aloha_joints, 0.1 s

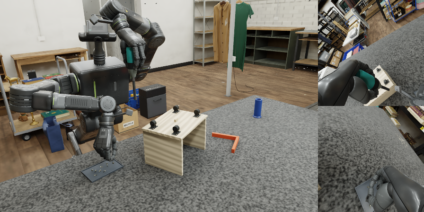R joints 112 39 -108 114 -109 88 -52, 499 -164 48, -6 22 -97, 64 -74 -21, 0, tips 18 39 106, 20 52 108, 7 44 66, -10 42 59, -22 41 54. L joints 143 -2 -88 60 90 -103 74, 521 -50 419, -1 0 -100, -96 -27 1, 29, tips 15 -23 124, 23 -67 125, 6 -67 125, -10 -43 56, -22 -42 51. Torso joints 169. Base. Camera 1336 -492 600, -77 53 -35, 57 82 -4
[2.499, -0.028, -1.534, 1.051, 1.578, -1.806, 1.294, 0.30, 0.015, -0.023, 0.124, 0.023, -0.067, 0.125, 0.006, -0.067, 0.125, -0.010, -0.043, 0.056, -0.022, -0.042, 0.051, 1.960, 0.676, -1.880, 1.986, -1.908, 1.530, -0.906, 0.00, 0.018, 0.039, 0.106, 0.020, 0.052, 0.108, 0.007, 0.044, 0.066, -0.010, 0.042, 0.059, -0.022, 0.041, 0.054, 0.169, 0.000, 0.000, 0.000]

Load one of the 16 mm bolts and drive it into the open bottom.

[2.505, -0.072, -1.537, 0.996, 1.570, -1.817, 1.291, 0.15, 0.018, -0.051, 0.116, 0.021, -0.052, 0.120, 0.006, -0.055, 0.121, -0.010, -0.042, 0.056, -0.021, -0.041, 0.051, 1.930, 0.752, -1.770, 1.908, -1.704, 1.469, -0.846, 0.00, 0.018, 0.041, 0.105, 0.020, 0.049, 0.106, 0.007, 0.044, 0.066, -0.010, 0.042, 0.059, -0.021, 0.040, 0.054, 0.169, 0.000, 0.000, 0.000]
